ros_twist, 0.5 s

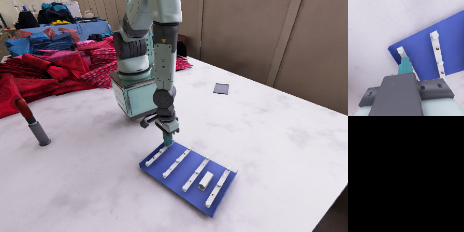R 316 -50 49, 0 0 -100, 100 7 0, 0. Camera 772 -308 553, -69 44 -58, 56 83 -3

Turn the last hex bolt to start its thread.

twist: {linear: {x: 0.000, y: -0.001, z: 0.000}, angular: {x: 0.00, y: 0.00, z: -1.75}}
gripper: {position: 0.000}
